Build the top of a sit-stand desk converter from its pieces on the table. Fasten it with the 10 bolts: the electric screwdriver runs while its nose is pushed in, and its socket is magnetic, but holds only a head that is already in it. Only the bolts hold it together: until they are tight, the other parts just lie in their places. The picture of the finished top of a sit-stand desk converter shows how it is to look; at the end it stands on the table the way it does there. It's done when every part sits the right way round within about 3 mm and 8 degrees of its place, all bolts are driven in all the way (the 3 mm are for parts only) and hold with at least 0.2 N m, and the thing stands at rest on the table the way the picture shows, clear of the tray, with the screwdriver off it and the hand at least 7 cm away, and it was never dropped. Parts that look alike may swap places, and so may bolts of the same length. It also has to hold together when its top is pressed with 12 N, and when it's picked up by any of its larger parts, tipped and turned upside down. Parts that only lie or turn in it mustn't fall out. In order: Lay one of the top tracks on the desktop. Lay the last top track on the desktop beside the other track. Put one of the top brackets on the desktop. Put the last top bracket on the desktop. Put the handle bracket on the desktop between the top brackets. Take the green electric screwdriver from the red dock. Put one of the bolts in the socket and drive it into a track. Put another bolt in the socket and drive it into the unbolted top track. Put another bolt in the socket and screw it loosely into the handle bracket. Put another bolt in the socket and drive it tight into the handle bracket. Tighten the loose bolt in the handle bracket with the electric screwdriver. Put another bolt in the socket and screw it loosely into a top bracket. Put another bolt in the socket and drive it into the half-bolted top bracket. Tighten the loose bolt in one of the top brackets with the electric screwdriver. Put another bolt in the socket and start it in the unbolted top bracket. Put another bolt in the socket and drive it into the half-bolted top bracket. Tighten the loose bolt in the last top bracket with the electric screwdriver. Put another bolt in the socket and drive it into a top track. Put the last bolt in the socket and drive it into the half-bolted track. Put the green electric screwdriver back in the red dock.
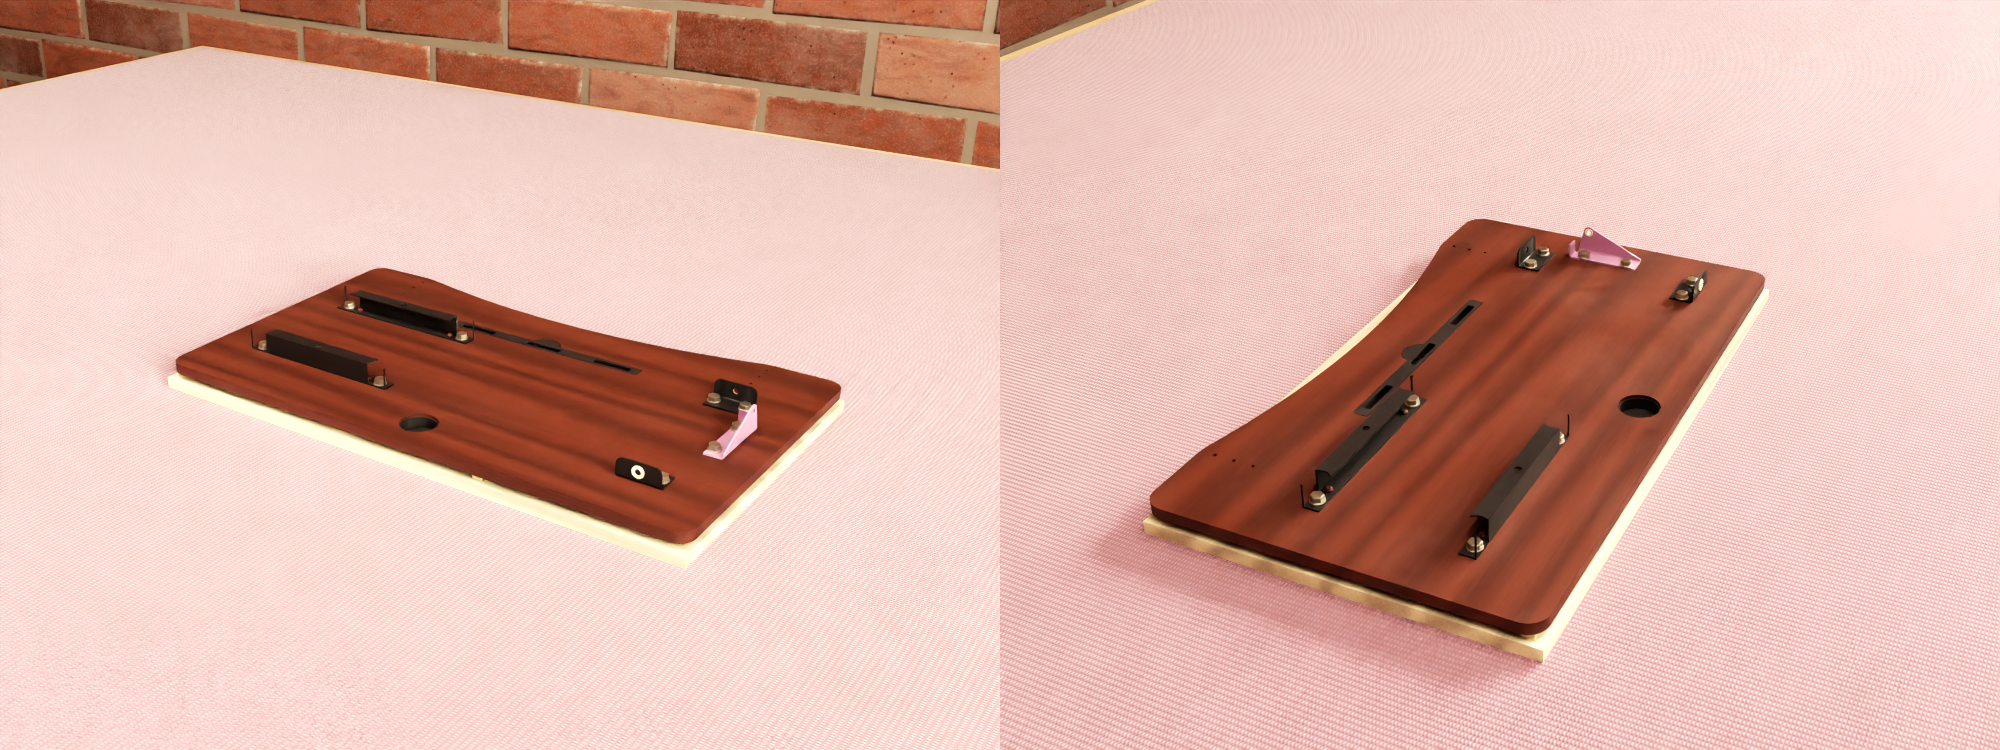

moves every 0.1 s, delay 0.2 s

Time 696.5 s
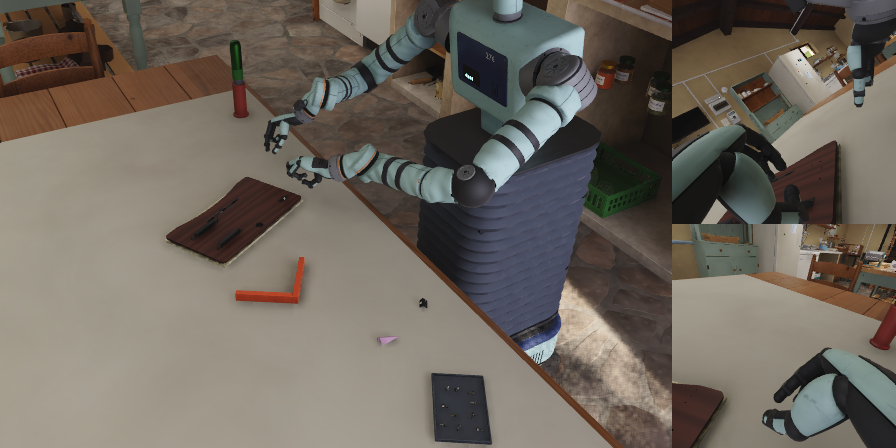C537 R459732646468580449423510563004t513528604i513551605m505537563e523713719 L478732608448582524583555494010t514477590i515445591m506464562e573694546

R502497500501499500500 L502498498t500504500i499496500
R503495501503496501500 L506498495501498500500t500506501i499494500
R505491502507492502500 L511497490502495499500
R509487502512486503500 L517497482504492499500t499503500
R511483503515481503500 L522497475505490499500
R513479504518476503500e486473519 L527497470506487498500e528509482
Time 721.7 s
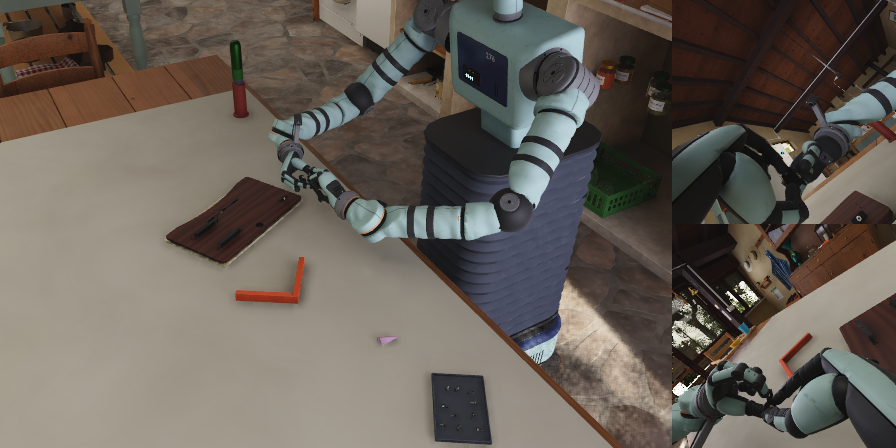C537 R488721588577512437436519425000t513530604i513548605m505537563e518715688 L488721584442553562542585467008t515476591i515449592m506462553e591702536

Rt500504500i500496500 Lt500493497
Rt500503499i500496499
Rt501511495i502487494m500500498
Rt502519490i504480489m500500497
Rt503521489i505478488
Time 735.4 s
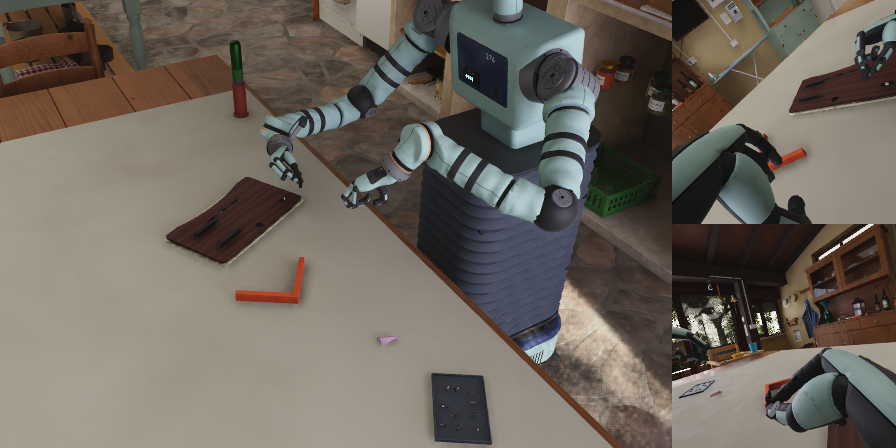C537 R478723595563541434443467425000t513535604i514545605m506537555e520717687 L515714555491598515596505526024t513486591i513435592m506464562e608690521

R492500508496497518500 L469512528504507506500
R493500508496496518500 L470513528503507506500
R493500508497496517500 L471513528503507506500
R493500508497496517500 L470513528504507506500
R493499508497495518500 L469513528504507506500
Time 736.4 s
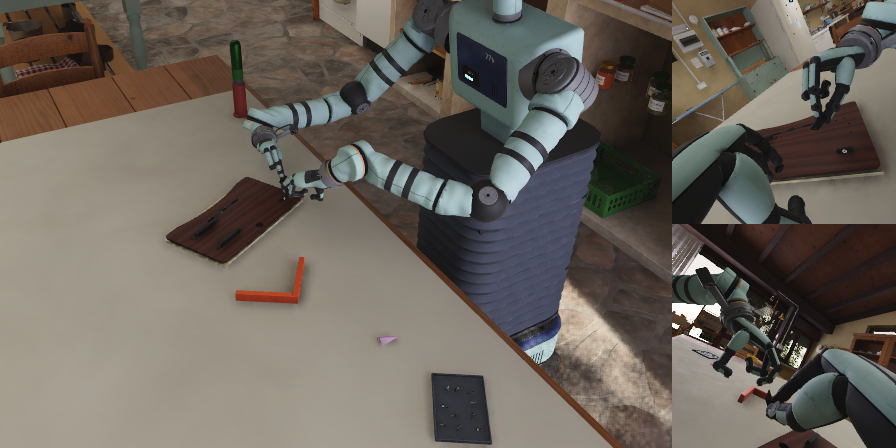C537 R468726604536567435491433426000t513535604i514545605m506537555e515713685 L480729586481593532598520501024t513486591i513435592m506464562e581702545

R493500507499494518500 L493502505501501502500
R493499507500494518500
R493499508501494517500 L501499500
R493500508501493517500
R494501507501493517500
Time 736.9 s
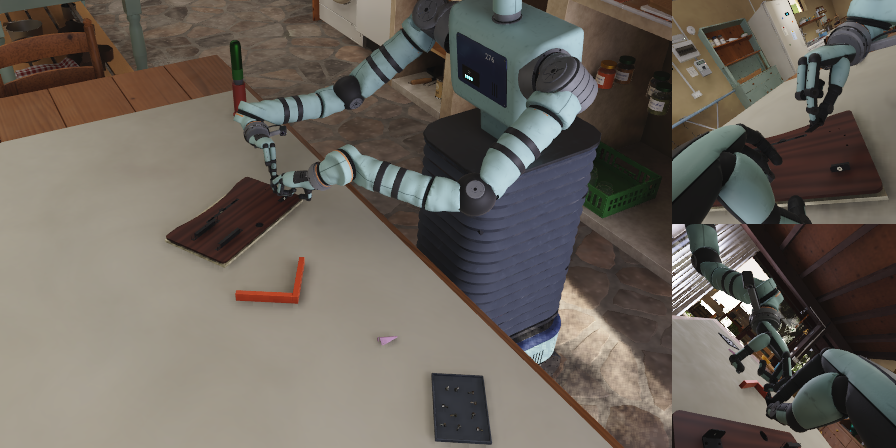C537 R462727608519575437523434428000t513535604i514545605m506537555e511709684 L474732591479591534597524498024t513486591i513435592m506464562e576702550

R494500507502493517500
R493500508502493517500
R493500508502493517500
R493500507503493517500i501496499
R493501508504493517500
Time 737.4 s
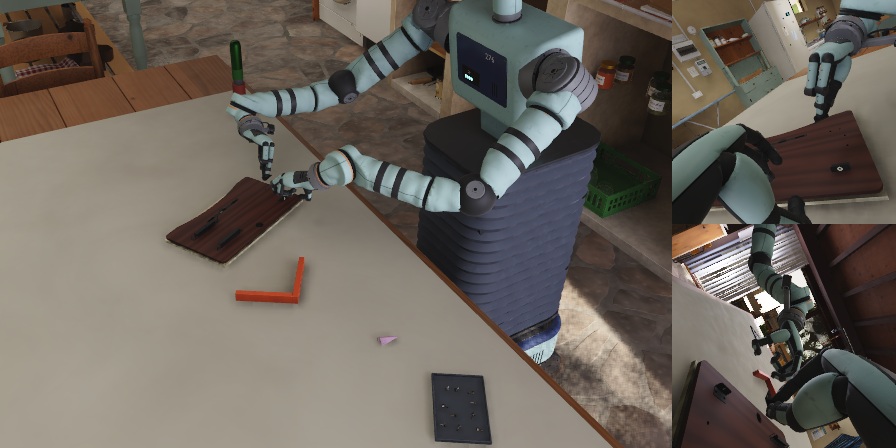C537 R457729613502580440552447432000t513535604i514545605m506537555e508704684 L474732590478591534597524498024t513486591i513435592m506464562e576702550

R494501508504493517500
R494500507504493517500i500495498
R494500507505493516500
R494502507505494515500
R495505506504494513500
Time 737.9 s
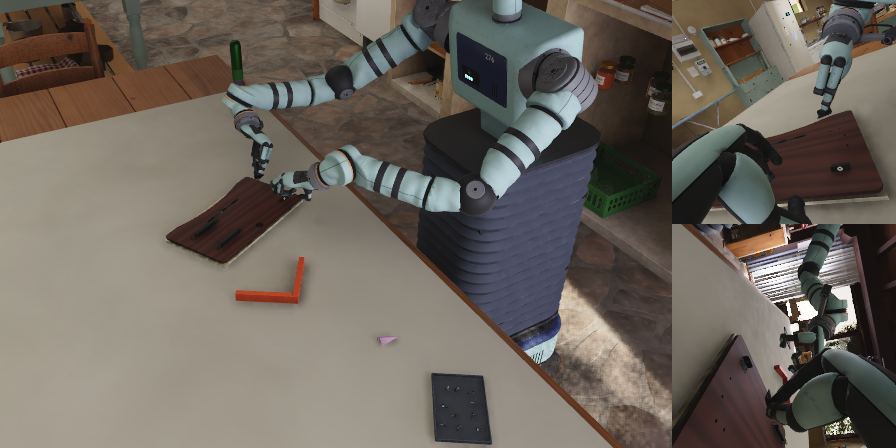C537 R452730617484581444574473439000t513535604i514545605m506537555e505701685 L474732590478591534597524498024t513486591i513435592m506464562e576702550

R497508504503495510500
R499510503502497506500
R501511502501499503500
R501510501
R501507500
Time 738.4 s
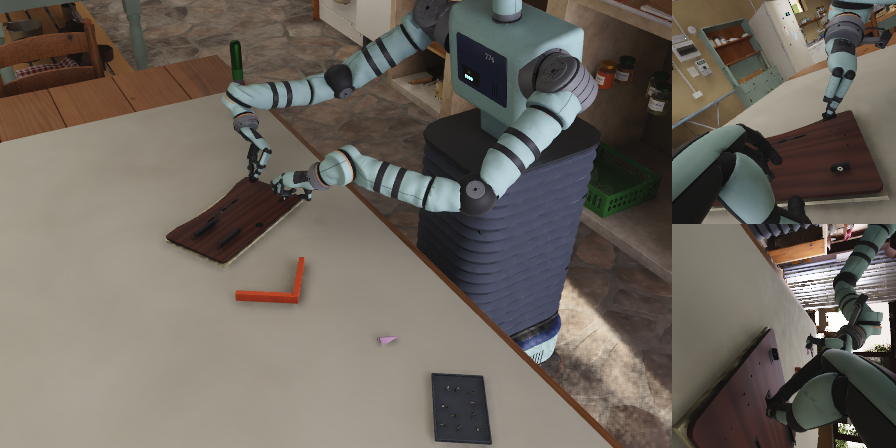C537 R449735619473580447583490445000t513535604i514545605m506537555e505701685 L474732590478591534597524498024t513486591i513435592m506464562e576702550

R502503500
hold
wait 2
Rt500504499
hold
hold
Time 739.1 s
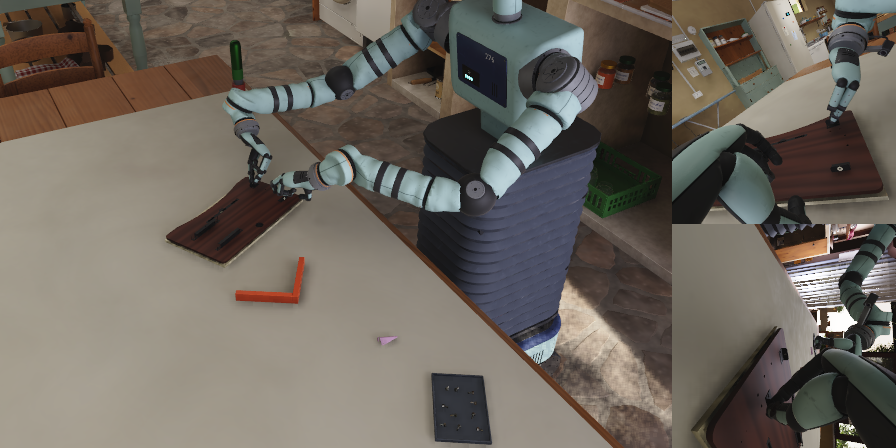C537 R449739619473580447583491444000t513535604i514545605m506537555e505702684 L474732590478591534597524498024t513486591i513435592m506464562e576702550

hold
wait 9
Rt501505498
hold
hold
hold
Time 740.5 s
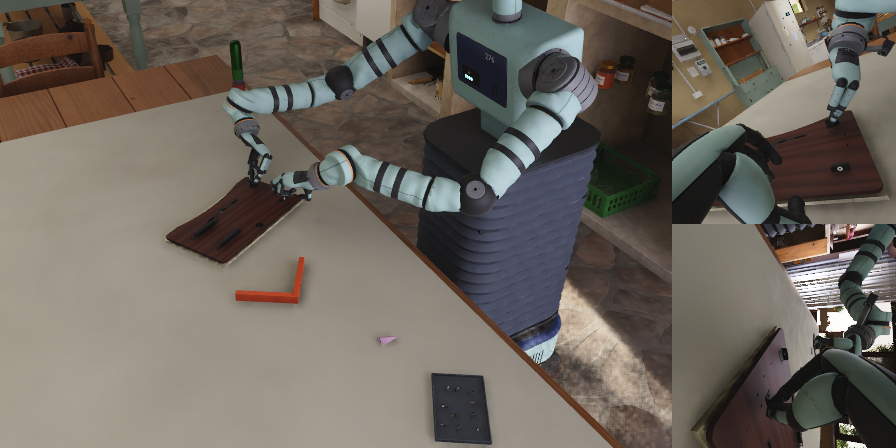C537 R449738619473580447583491444000t513535604i514545605m506537555e505702684 L474732590478591534597524498024t513486591i513435592m506464562e576702550

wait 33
Rt501504499
hold
hold
R502500500500500501500
R502502500499500502500
R502503500499500502500
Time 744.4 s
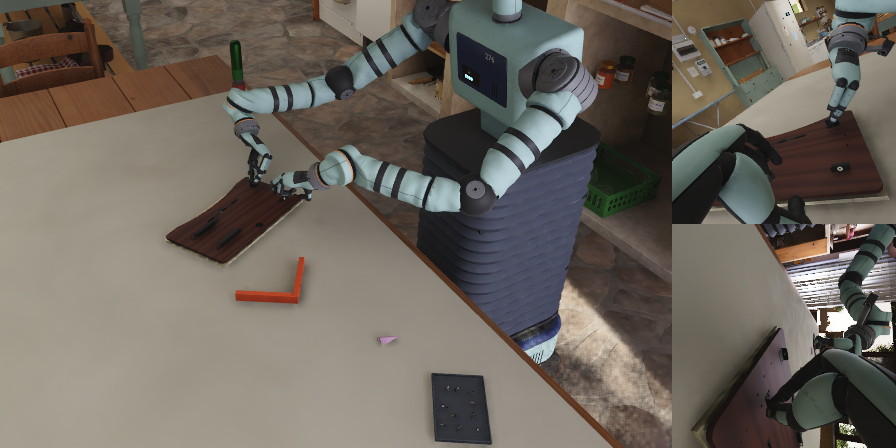C537 R449738619473580447583491444000t513535604i514545605m506537555e505702684 L474732590478591534597524498024t513486591i513435592m506464562e576702550

R502503500
R502502500500500501500
hold
hold
hold
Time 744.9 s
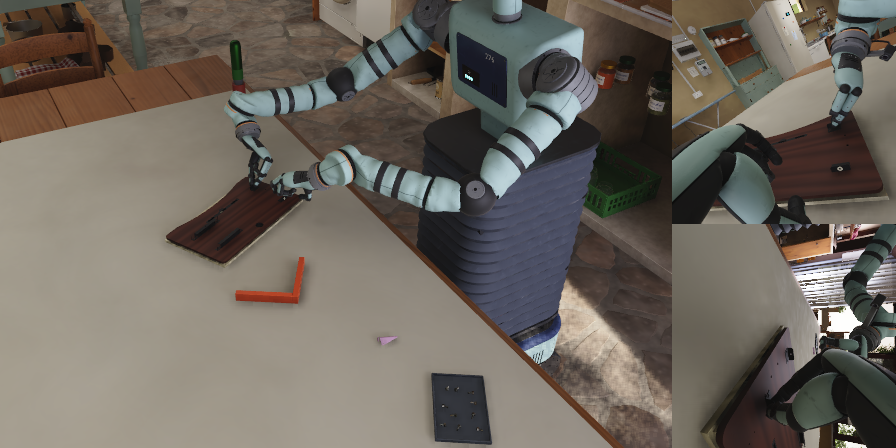C537 R449741619471579446583492444000t513535604i514545605m506537555e506703684 L474732590478591534597524498024t513486591i513435592m506464562e576702550

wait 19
Rt500505498
hold
hold
hold
hold
hold
hold
hold
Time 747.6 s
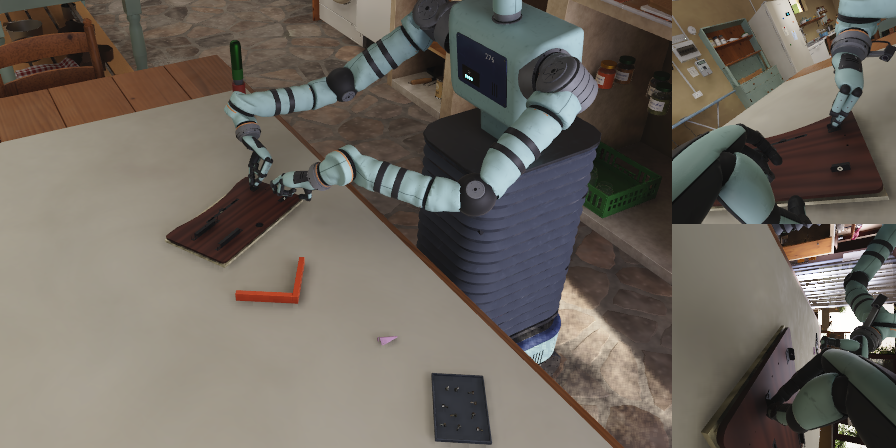C537 R449741619471579446583493444000t512535604i514545605m506537555e506703684 L474732590478591534597524498024t513486591i513435592m506464562e576702550

hold
R502498500500501500500
hold
hold
R502499500
Rt501504499
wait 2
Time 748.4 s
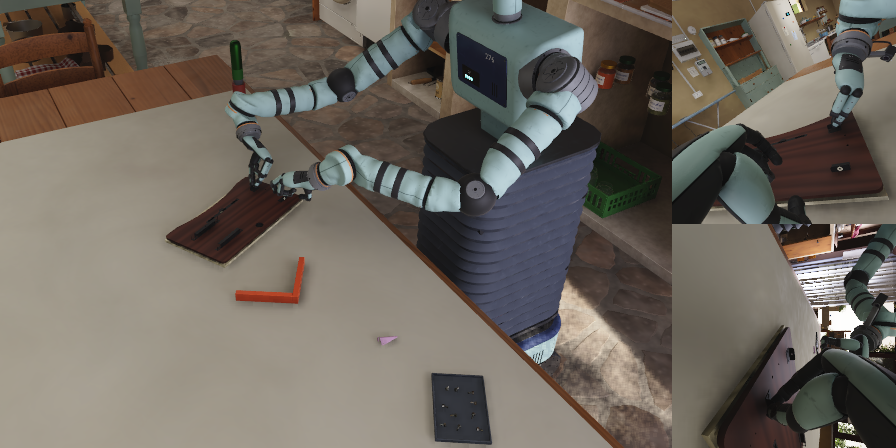C537 R449741619470579446582492444000t512535604i514545605m506537555e507703685 L474732590478591534597524498024t513486591i513435592m506464562e576702550

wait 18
Rt501505498
hold
hold
hold
hold
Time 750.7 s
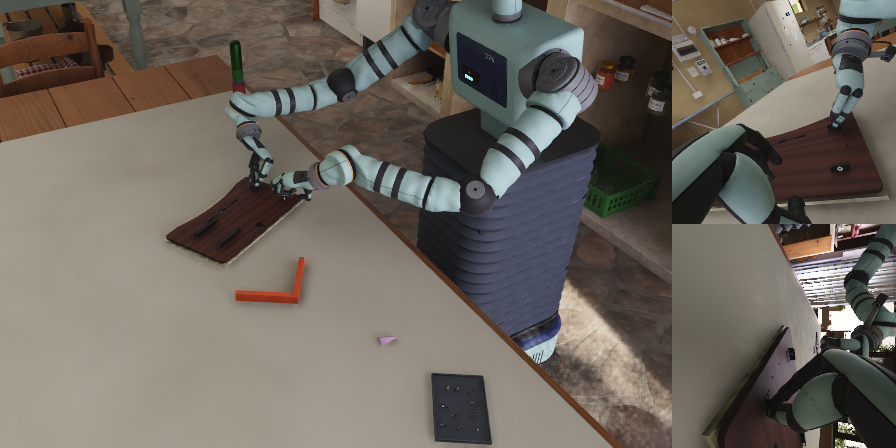C537 R449741619470579446582492444000t513535604i514545605m506537555e507703685 L474732590478591534597524498024t513486591i513435592m506464562e576702550

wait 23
Rt501504499i501496499
Rt500502500i500498500
Rt500499500i500500499
Ri500501500
hold
hold
hold
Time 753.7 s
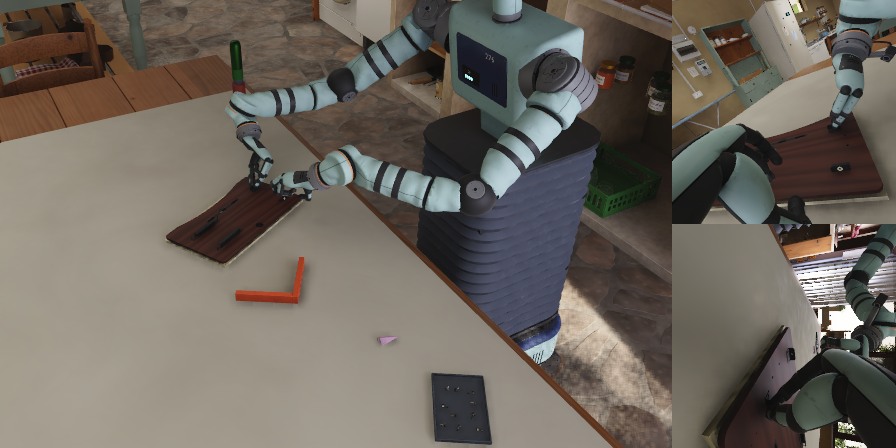C537 R449741619470579446582492444000t512533604i514545605m506537555e507703685 L474732590478591534597524498024t513486591i513435592m506464562e576702550

hold
Rt500498500i499502500
R501496500t500496500i499504499
R501493500t500496500
R502489500t500496500i499504500m500500502
